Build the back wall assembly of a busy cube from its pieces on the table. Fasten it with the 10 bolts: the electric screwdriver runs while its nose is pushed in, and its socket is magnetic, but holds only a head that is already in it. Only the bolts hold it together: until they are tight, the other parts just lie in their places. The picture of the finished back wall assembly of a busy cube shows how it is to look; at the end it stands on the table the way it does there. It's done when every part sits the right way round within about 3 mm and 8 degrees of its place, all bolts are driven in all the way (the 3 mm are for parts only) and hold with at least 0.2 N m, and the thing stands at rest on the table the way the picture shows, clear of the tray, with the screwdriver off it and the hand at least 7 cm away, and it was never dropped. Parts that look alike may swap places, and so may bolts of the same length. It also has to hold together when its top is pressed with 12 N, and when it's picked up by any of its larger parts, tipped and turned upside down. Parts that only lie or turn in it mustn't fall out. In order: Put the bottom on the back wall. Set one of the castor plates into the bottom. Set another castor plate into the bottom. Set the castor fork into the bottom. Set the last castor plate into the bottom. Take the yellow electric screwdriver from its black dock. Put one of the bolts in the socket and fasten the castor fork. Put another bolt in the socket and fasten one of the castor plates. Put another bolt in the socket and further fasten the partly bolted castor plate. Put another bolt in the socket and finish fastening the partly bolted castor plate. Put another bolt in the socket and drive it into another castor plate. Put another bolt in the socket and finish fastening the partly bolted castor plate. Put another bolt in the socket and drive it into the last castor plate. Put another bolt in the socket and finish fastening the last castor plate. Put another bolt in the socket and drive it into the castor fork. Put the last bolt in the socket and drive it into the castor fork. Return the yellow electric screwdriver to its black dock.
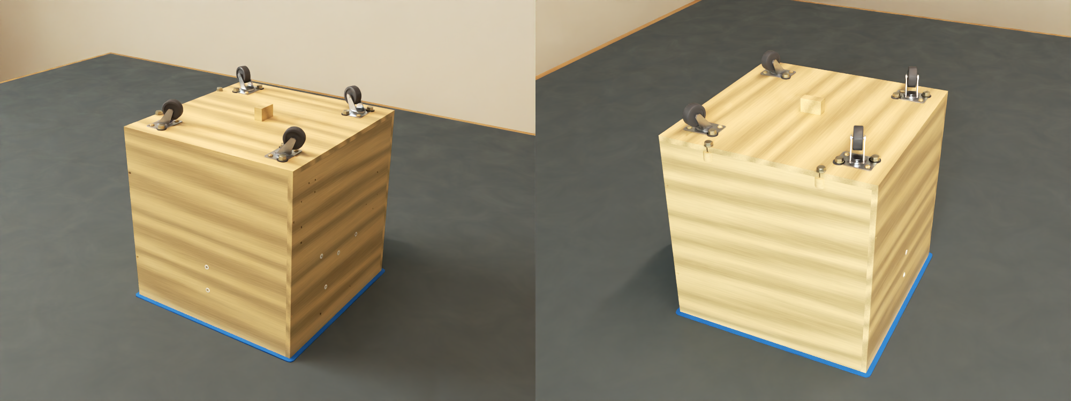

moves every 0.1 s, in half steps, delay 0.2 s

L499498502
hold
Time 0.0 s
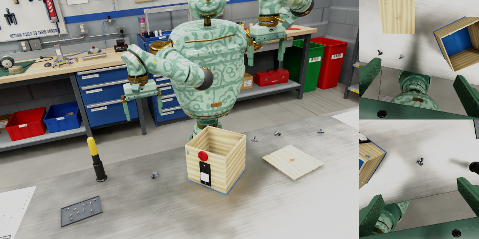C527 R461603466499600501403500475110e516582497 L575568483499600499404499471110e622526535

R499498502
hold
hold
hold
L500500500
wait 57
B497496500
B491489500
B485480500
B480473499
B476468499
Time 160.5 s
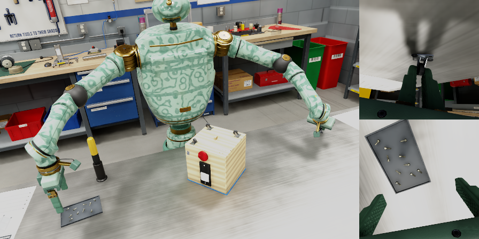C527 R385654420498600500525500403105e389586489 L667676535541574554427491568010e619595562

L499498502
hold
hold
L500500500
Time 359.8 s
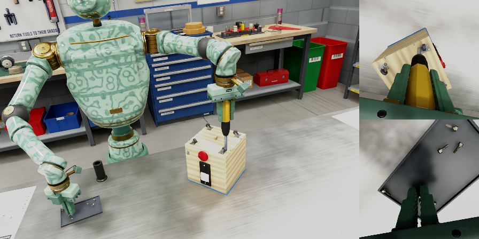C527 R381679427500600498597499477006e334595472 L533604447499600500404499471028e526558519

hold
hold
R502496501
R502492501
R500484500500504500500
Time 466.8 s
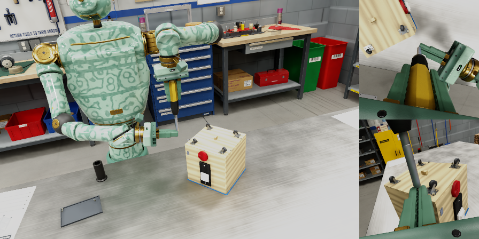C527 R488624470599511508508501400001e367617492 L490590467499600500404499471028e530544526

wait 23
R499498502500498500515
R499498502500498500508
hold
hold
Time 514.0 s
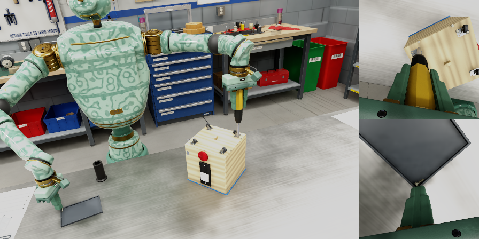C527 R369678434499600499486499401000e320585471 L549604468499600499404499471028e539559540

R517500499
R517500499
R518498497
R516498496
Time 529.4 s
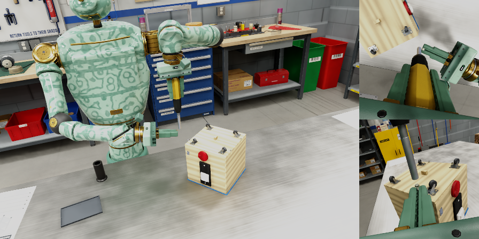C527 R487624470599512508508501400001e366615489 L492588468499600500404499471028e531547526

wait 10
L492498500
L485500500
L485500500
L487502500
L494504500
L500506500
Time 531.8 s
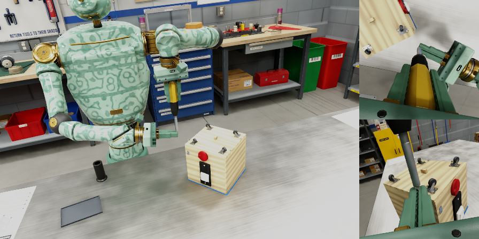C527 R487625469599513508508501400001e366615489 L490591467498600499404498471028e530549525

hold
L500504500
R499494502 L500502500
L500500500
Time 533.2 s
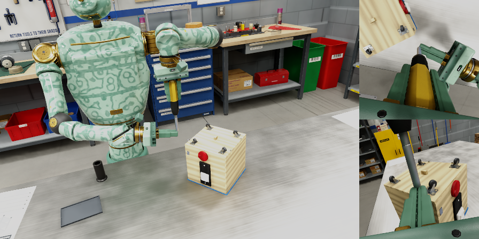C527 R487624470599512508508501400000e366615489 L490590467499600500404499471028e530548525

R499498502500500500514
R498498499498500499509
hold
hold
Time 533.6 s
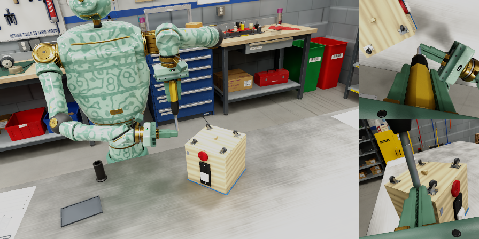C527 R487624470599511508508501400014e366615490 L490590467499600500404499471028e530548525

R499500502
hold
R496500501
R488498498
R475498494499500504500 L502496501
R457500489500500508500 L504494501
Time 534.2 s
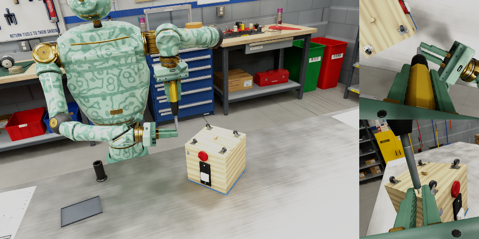C527 R487624470599511508508501400010e366616490 L490590467498600500404498471028e530548525

R439502479497498518500e437464447 L516492503
R424506468494498527500 L535492509
R414510459491498535500e425414425 L560494510
R407512455491498541500 L580494512
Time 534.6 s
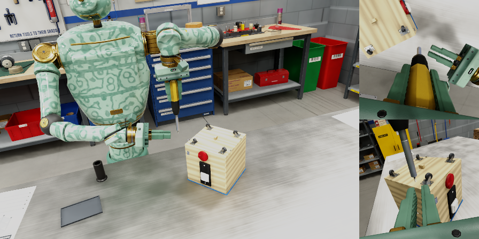C527 R479625467598518508508500400009e356612483 L491589467499600500404499471028e531548525

R404512452492496546500 L590496513
R404514452492496548500 L594500514
R402512451490496547500 L600502514
R401512448490496547500 L600500514
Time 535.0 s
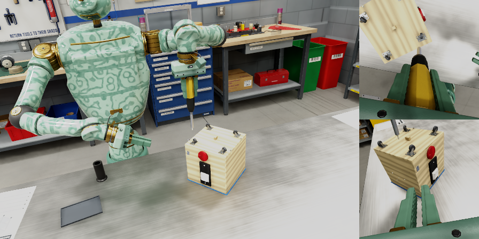C527 R459627457589546507510497401009e341594470 L507589469498600499404498471028e536549534

R401512448492496548500 L600500514
R401512448492494546500 L600502516
R400512450492494546500 L591506516
R400514452493494548500 L582510513
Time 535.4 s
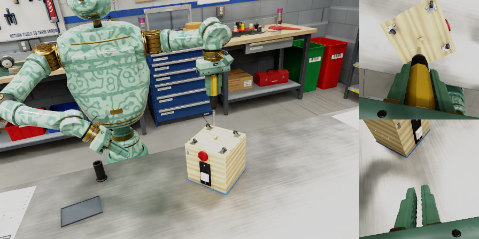C527 R438630447568573505514494401009e333579465 L529590472498600499404498472028e539551542

R398514450493494548500e499452489 L562518511
R397514447494494546500 L538522505
R396514449494494546500 L518522503
R396516451494494546500 L506516502
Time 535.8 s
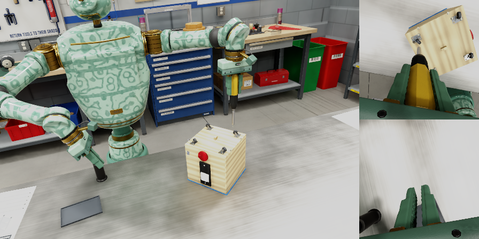C527 R417634436540592503519495402009e330570463 L547593475498600499404498472028e540554545

R402516453494496540500 L499510502
R407518455496496532500
R425516466497496522500
R446510477498498512500
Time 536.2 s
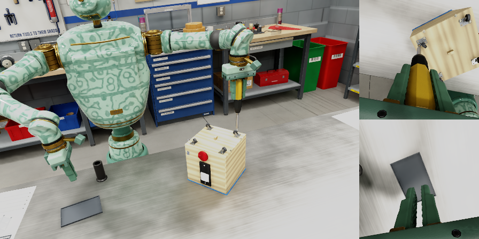C527 R395637425510600500524498403009e330565462 L549597475498600499404498471028e541556546

R471506487
R487502496
hold
hold
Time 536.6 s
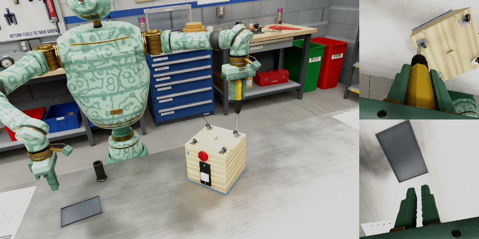C527 R383640420499600499525500403009e329565463 L549597475498600499404498471028e541556546

hold
hold
hold
hold
hold
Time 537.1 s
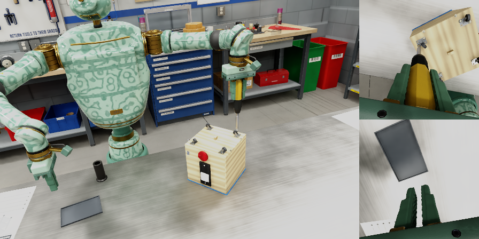C527 R383640420499600499525499403009e328565463 L549597475498600499404498471028e541556546

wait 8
L500500500
L500504500
L500508500
L500508500
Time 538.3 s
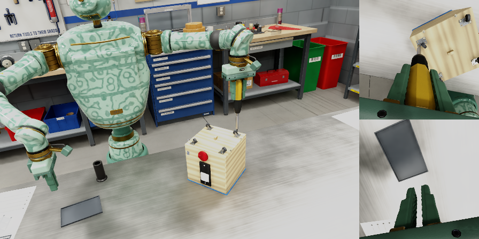C527 R383640420499600499525499403009e329565463 L549597475498600499404498471028e541556546

L499508502
L499506502
L499506502
L499506502
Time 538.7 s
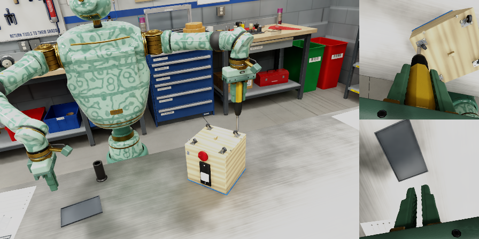C527 R383640420499600499525499403009e329565463 L549599474498600499404498471028e541557546

L499508502
L499506502
L499504502
L499498502
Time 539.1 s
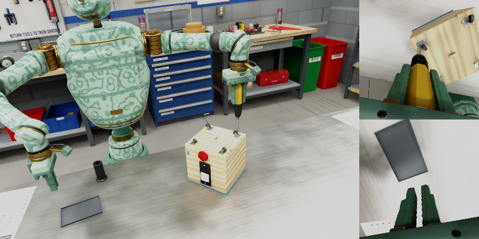C527 R383640420499600499525499403009e329565463 L549602475498600499404498471028e541558546

hold
hold
hold
hold
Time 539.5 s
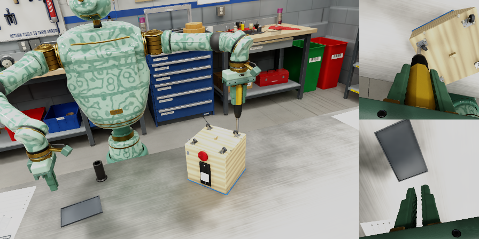C527 R383640420499600499525499403009e328565463 L549602475498600499404498471028e541558546

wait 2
L500502500
L500506500
L499510502
L499510502
L500508500
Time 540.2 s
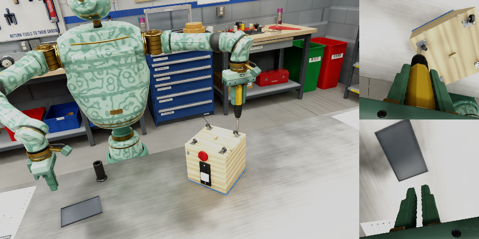C527 R383640420499600499525499403009e329565463 L549602475498600499404498471028e541558546

hold
hold
hold
hold
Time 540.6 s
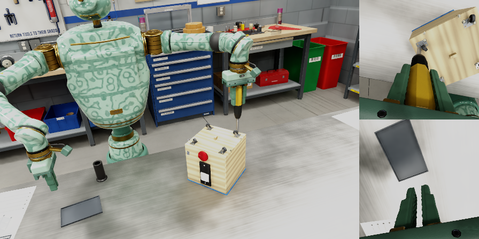C527 R383640420499600499525499403009e329565463 L549603475499600499404498471028e541558546

L500508500
hold
hold
hold
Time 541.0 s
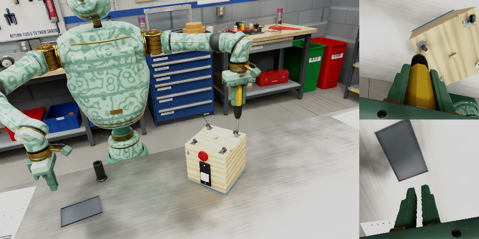C527 R383640420499600499525499403009e329565463 L549603475499600499404498471028e541558546

hold
hold
hold
hold
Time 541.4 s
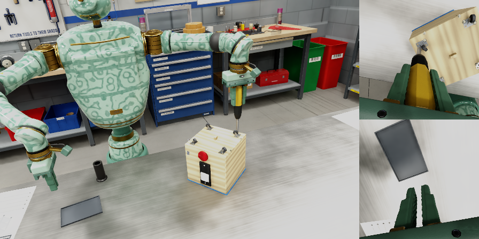C527 R383640420499600499525499403009e329565463 L549603475499600499404498471028e541558546

hold
L499508502
hold
hold
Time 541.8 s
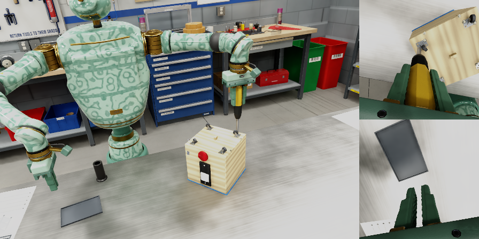C527 R383640420499600499525499403009e329565463 L549603475499600499404498471028e541558546

hold
hold
hold
L500508500
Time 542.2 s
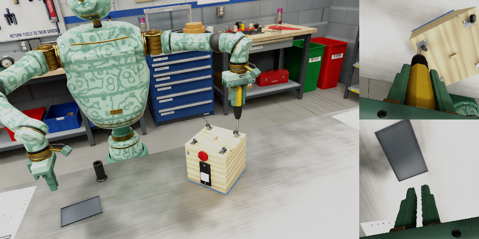C527 R383640420499600499525499403009e328565463 L549603475499600499404498471028e541558546

hold
hold
hold
hold
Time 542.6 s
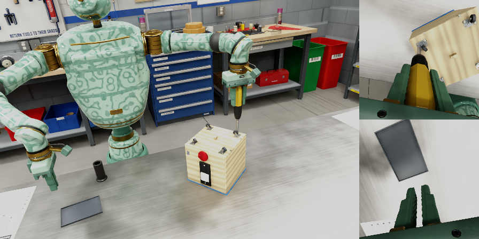C527 R383640420499600499525499403009e329565463 L549603475499600499404498471028e541558546

hold
L500508500
hold
hold
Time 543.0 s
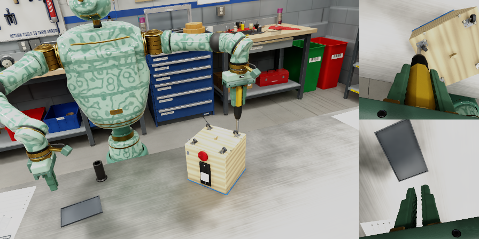C527 R383640420499600499525499403009e329565463 L549603475499600499404498471028e541558546

hold
hold
L499508502
hold
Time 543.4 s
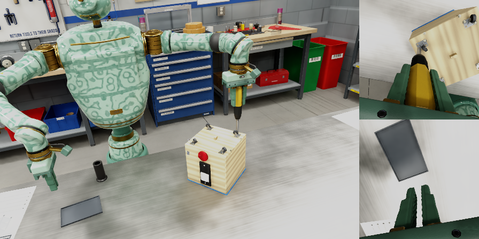C527 R383640420499600499525499403009e329565463 L549604475499600499404498471028e541558546

hold
hold
L500508500
hold
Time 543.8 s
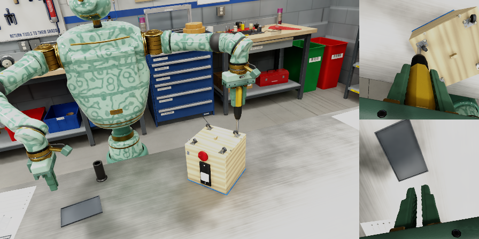C527 R383640420499600499525499403009e329565463 L549604475499600499404498471028e541559546

hold
hold
hold
hold
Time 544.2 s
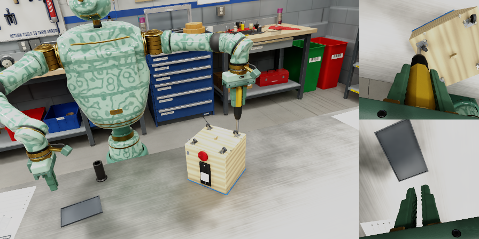C527 R383640420499600499525499403009e329565463 L549604475499600499404498471028e541559546

L500508500
hold
hold
hold
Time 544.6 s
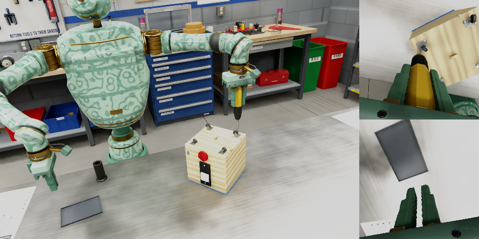C527 R383640420499600499525499403009e329565463 L549604475499600499404498471028e541559546

hold
hold
hold
hold
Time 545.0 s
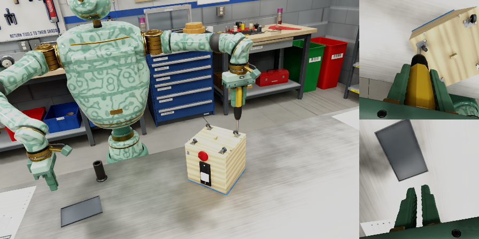C527 R383640420499600499525499403009e329565463 L549604475499600499404498471028e541559546

hold
hold
hold
hold
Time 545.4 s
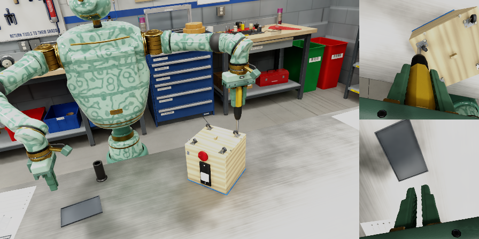C527 R383640420499600499525499403009e329565463 L549604475499600499404499471028e541559546

hold
hold
hold
hold
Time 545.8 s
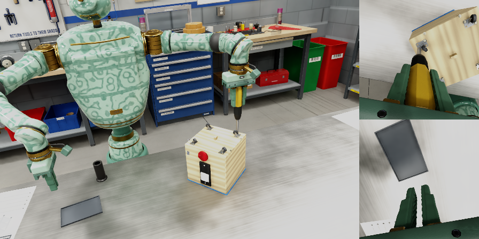C527 R383640420499600499525499403009e329565463 L549604475499600499404499471028e541559546

hold
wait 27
L500506500
L500502500
L502494501
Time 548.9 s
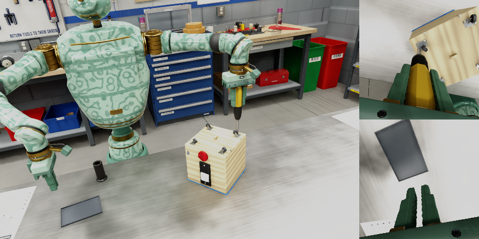C527 R383640420499600499525499403009e329565463 L549604475499600499404499471028e541559546

L500486500
L498476499
L490458499
L468456501
